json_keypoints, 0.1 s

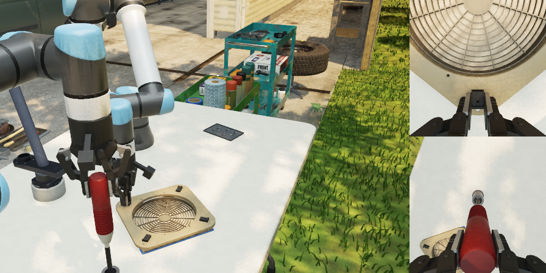R 437 -278 312, 1 0 -100, -87 -50 0, 35. L 283 15 56, 0 0 -100, 10 -99 0, 15. Camera 871 -792 732, -35 83 -44, 92 39 1
{"right": {"points": [436.5, -277.5, 432.1, 461.1, -263.8, 312.2, 413.1, -291.6, 312.0]}, "left": {"points": [282.3, 15.2, 175.6, 284.3, -2.5, 55.6, 280.7, 32.2, 55.6]}}

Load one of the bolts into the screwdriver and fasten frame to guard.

{"right": {"points": [435.8, -276.8, 453.1, 456.1, -265.7, 333.2, 416.6, -288.6, 333.0]}, "left": {"points": [282.0, 15.4, 174.5, 283.3, 5.1, 54.6, 281.3, 25.0, 54.5]}}
